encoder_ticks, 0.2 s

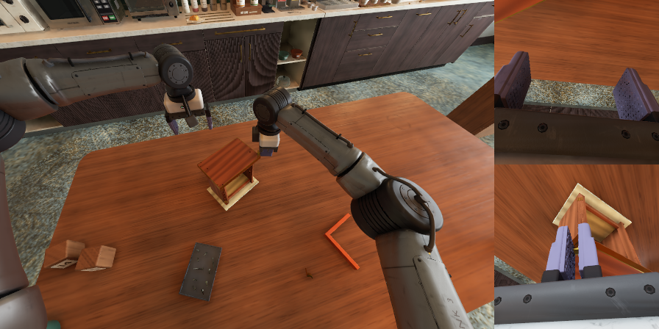R joints 84 1 -76 66 79 -100 137, 586 65 217, 0 0 -100, -96 -27 0, 9. L joints 119 46 -119 92 110 -83 70, 558 301 289, 0 0 -100, -50 87 0, 94. Torso joints 269. Base. Head 17 55. Camera 229 21 647, 55 17 -82, 29 -96 0
3009,2054,1184,2793,2945,906,3612,9,3408,2571,696,3095,3300,1102,2839,94,269,0,0,2048,2243,2676

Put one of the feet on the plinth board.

3005,2052,1182,2792,2942,910,3613,6,3408,2572,696,3095,3300,1102,2839,94,269,0,0,2048,2245,2676
